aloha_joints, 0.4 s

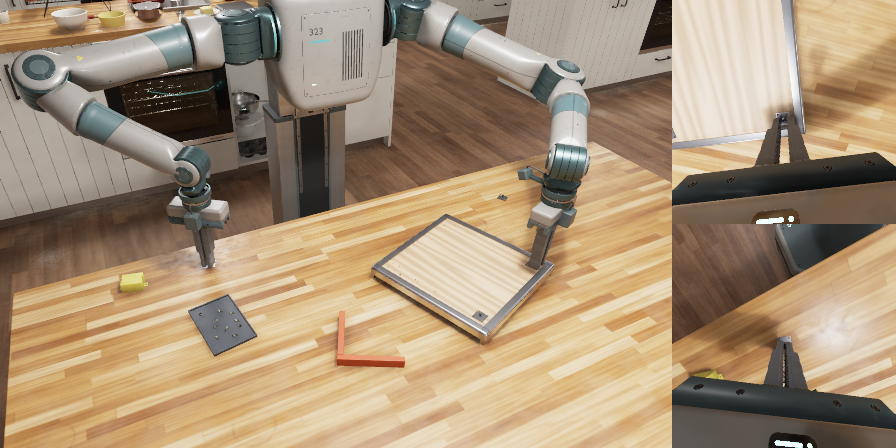R joints 90 86 -128 136 -120 64 -88, 316 -433 20, 0 0 -100, 58 82 0, 3. L joints 71 37 -82 82 -104 84 -114, 676 254 47, 0 -2 -100, -37 93 -2, 12. Torso joints 706. Camera 1320 -554 820, -74 34 -58, 42 91 0
[1.240, 0.649, -1.432, 1.435, -1.814, 1.458, -1.985, 0.10, 1.562, 1.494, -2.235, 2.367, -2.094, 1.119, -1.531, 0.03, 0.706]

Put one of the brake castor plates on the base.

[1.252, 0.652, -1.429, 1.443, -1.808, 1.471, -1.981, 0.10, 1.631, 1.490, -2.143, 2.438, -1.977, 1.243, -1.467, 0.00, 0.706]
